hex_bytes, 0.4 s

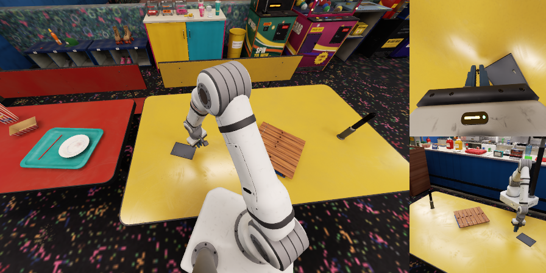R -33 724 444, 11 99 7, -73 13 -68, 7. Base. Head 22 55. Camera 785, 0 82 57, 100 0 0

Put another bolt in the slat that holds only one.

AA756E7C1A26A5D57AFF5800800800800800
